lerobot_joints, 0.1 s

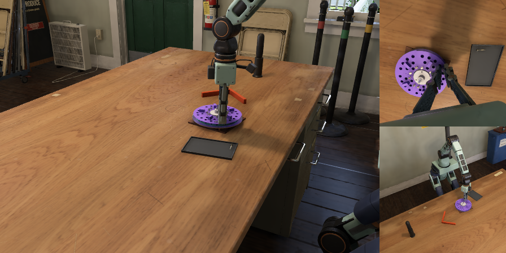R joints 5 41 0 98 0 41 -31, 546 -47 48, 0 -1 -100, -44 90 -1, 10. Torso joints 306. Base. Camera 156 946 509, 41 -81 -42, -89 -46 1
{"j1.pos": 4.8, "j2.pos": 41.2, "j3.pos": -0.5, "j4.pos": 97.8, "j5.pos": 0.2, "j6.pos": 40.8, "j7.pos": -31.4, "grip.pos": 8, "t1.pos": 306.4, "forward.pos": 0.0, "left.pos": 0.0, "turn_left.pos": 0.0}

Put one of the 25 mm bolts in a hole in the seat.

{"j1.pos": 4.8, "j2.pos": 41.3, "j3.pos": -0.5, "j4.pos": 97.8, "j5.pos": 0.3, "j6.pos": 40.8, "j7.pos": -31.4, "grip.pos": 8, "t1.pos": 306.3, "forward.pos": 0.0, "left.pos": 0.2, "turn_left.pos": 0.0}
